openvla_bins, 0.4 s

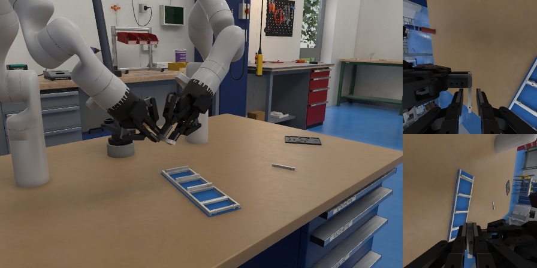R -121 -3 852, 52 56 64, 53 -80 27, 9. L -79 -4 852, -53 80 -27, 52 56 64, 24. Camera 408, 1 -96 -26

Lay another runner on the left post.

128 128 128 128 128 128 0 128 128 128 128 128 128 0
